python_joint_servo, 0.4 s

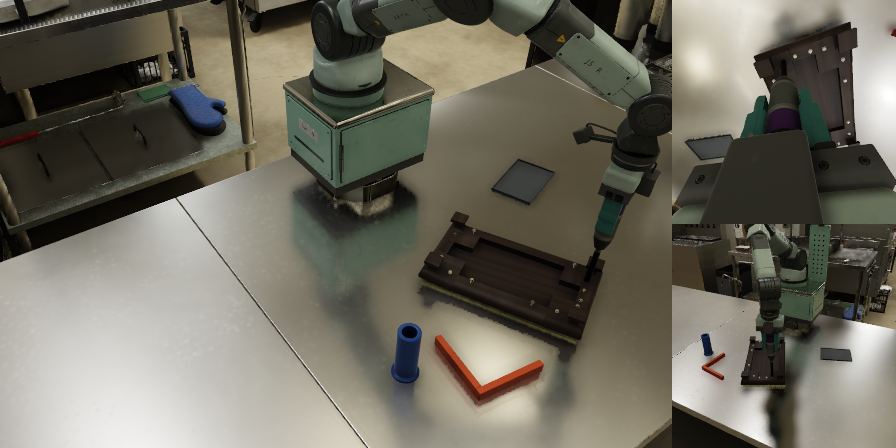R joints 4 55 37 80 -36 57 21, 552 137 188, 0 0 -100, 33 -94 0, 33. Camera 972 -709 882, -63 42 -65, 56 83 0
arm.servo_j([0.077, 0.968, 0.644, 1.389, -0.631, 0.999, 0.367])
arm.gripper.move(0.033)

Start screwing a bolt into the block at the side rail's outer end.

arm.servo_j([0.083, 0.953, 0.658, 1.390, -0.631, 1.015, 0.322])
arm.gripper.move(0.000)
